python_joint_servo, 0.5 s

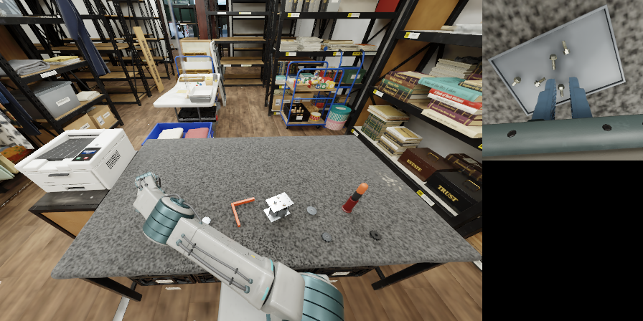R joints -69 72 -34 53 37 64 48, 448 564 26, 0 -1 -100, 16 99 -1, 16. Torso joints 505. Base. Camera 8 153 764, 75 2 -66, 3 -100 0
arm.servo_j([-1.210, 1.265, -0.593, 0.924, 0.640, 1.111, 0.844])
arm.gripper.move(0.016)
torso.move(0.505)
base.move(0.000, 0.000, 0.000)

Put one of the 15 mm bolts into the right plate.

arm.servo_j([-1.205, 1.288, -0.585, 0.912, 0.642, 1.094, 0.847])
